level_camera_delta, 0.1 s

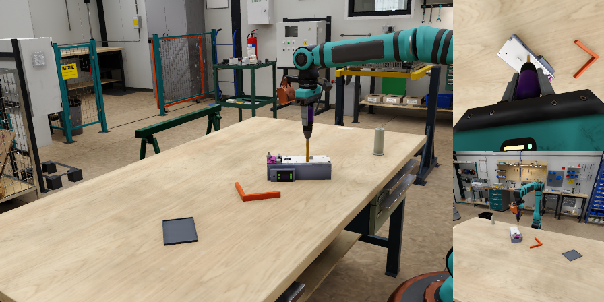R 275 379 1514, 0 100 0, -61 0 -80, 34. Base. Camera 1361, -1 30 95, 100 5 0

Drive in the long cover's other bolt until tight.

R500503500499500499467 B500500500
